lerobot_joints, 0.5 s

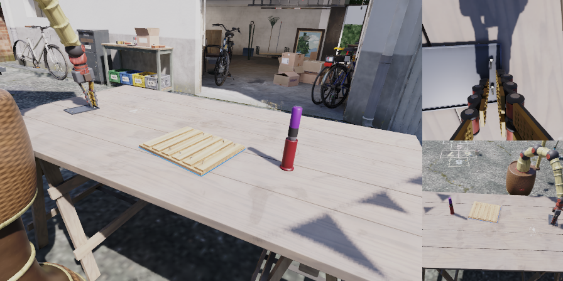R joints -24 53 16 74 -11 30 135, 703 270 31, 15 -3 -99, 96 -21 15, 10. Torso joints 265. Base. Camera -214 -897 437, 82 40 -41, 45 -89 4
{"j1.pos": -23.8, "j2.pos": 52.9, "j3.pos": 15.5, "j4.pos": 74.5, "j5.pos": -10.5, "j6.pos": 30.0, "j7.pos": 135.0, "grip.pos": 8, "t1.pos": 265.0, "forward.pos": 0.0, "left.pos": 0.0, "turn_left.pos": 0.0}

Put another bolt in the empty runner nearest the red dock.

{"j1.pos": -23.8, "j2.pos": 53.4, "j3.pos": 15.7, "j4.pos": 74.2, "j5.pos": -10.7, "j6.pos": 29.5, "j7.pos": 135.1, "grip.pos": 8, "t1.pos": 265.0, "forward.pos": -0.1, "left.pos": 0.2, "turn_left.pos": 0.0}
